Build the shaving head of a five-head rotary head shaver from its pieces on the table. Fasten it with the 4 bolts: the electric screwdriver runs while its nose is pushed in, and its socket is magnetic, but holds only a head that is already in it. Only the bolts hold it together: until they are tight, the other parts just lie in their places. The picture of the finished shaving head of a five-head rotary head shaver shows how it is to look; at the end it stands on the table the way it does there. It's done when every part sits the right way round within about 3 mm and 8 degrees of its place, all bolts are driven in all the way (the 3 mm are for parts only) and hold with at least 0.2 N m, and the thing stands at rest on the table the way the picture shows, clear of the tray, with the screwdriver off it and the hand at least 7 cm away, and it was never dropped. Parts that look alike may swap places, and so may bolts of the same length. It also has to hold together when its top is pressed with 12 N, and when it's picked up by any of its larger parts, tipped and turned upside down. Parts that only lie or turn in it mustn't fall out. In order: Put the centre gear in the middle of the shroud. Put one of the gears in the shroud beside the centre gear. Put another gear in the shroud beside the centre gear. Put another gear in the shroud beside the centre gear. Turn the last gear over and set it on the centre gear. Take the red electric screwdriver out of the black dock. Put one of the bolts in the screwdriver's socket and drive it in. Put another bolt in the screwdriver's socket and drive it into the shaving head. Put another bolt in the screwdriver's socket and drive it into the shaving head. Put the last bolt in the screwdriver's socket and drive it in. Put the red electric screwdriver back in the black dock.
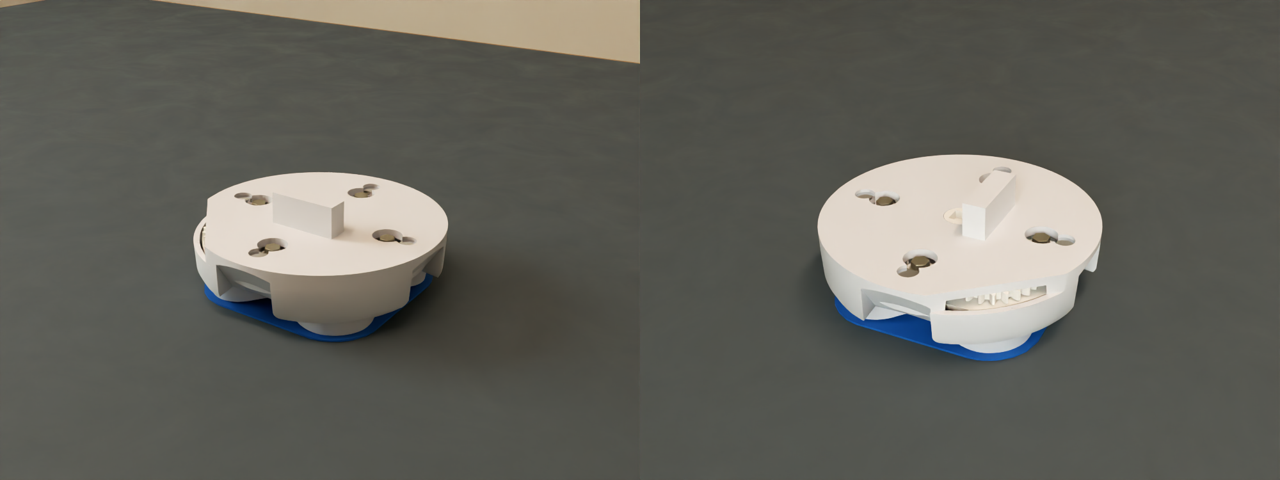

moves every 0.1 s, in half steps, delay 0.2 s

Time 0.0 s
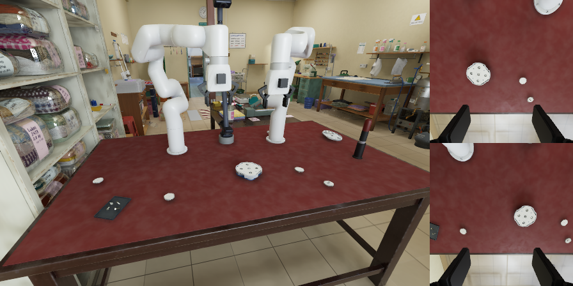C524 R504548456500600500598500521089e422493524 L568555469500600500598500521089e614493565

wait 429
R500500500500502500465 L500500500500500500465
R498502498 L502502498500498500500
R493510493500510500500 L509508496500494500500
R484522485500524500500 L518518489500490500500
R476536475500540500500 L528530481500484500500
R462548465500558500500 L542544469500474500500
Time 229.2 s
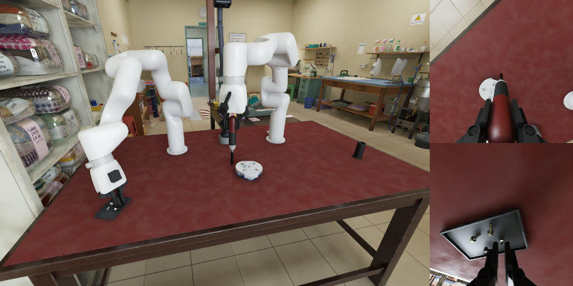C524 R406627400522597487552500586010e426503483 L517564434500600500409500543031e578504521

R500500500
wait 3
R500502500
R500504500
R500504500
R500504500500500500495
R500504500500500500495
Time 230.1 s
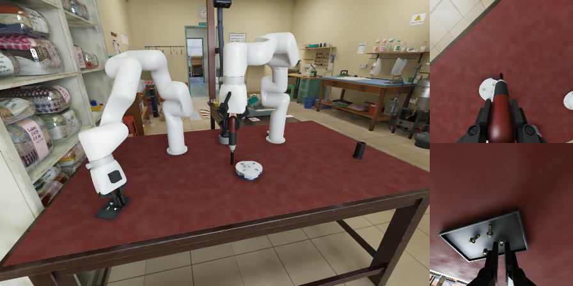C524 R406628400522597487552500586010e426504482 L517564434500600500409500543031e578504521

R500504500500500500495
hold
hold
R500502500
hold
hold
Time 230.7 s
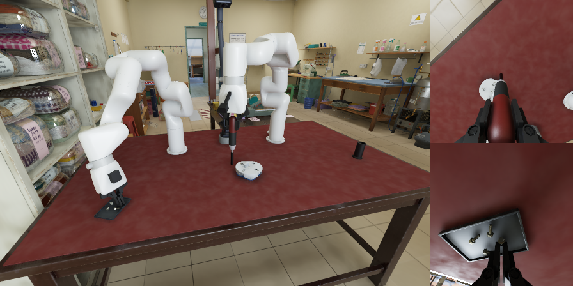C524 R406628400522597487552500586003e426504482 L517564434500600500409500543031e578504521

R500504500
hold
hold
hold
hold
R500502502
hold
hold
hold
R500504500
hold
hold
hold
R502502500
hold
hold
hold
hold
hold
R500504500
hold
hold
hold
R500502500
hold
hold
hold
hold
hold
hold
hold
hold
hold
R500504500
hold
hold
R500502500
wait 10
Re549504478
hold
hold
R498502502
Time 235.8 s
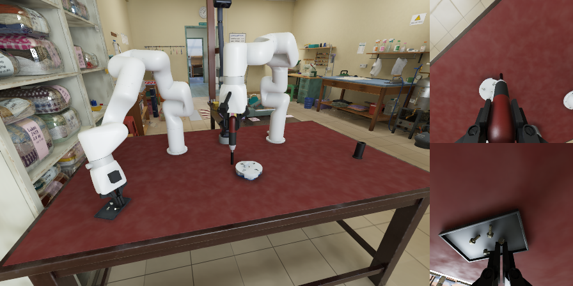C524 R406628400522597487551500586003e432504480 L517564434500600500409500542031e578504521

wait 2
R502502500
hold
R502500500
R504492499500498498500
R504482499500496498500
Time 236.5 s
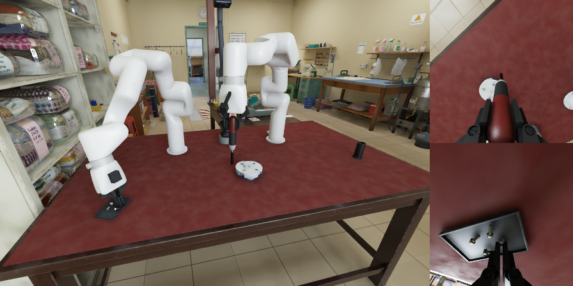C524 R406628400522597487551500586003e432504480 L517564434500600500409500543031e578504521

R508466499496486499500
R519460506494470497500
R538458513491452494500
R551458519487434494500
R563458522481422491500
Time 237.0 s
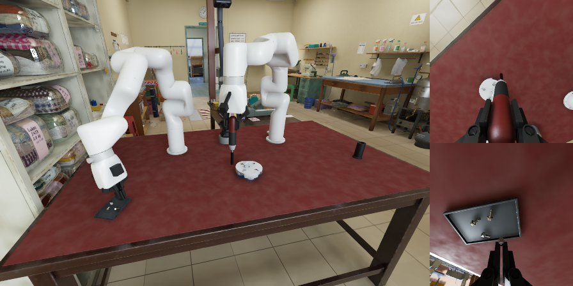C524 R412618402528595489525504597003e432501486 L517564434500600500409500543031e578504521

R571460523478418488500
R573466523474418487500
R575468524472416485500
R577472526468418484500
R575476524466422484500
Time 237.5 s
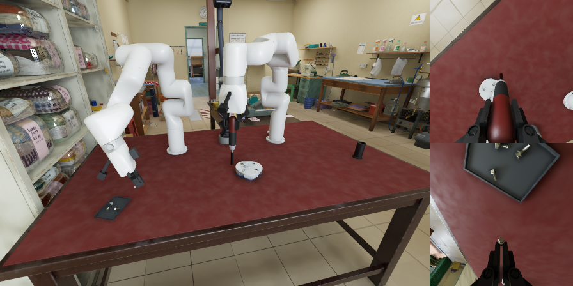C524 R430609408543590495459525588003e434496495 L517564434500600500409500543031e578504521

R577480522464424483500
R583484525461422481500
R581490527457426478500
R581494527455428478500
R577498526453430477500
